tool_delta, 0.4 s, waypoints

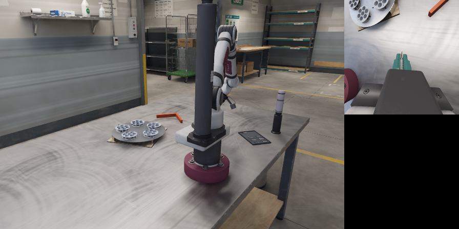R 153 441 1171, -56 83 -1, 48 34 81, 6. Camera 510, 0 33 94, 100 1 0

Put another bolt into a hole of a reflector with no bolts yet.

R563440540516496550497
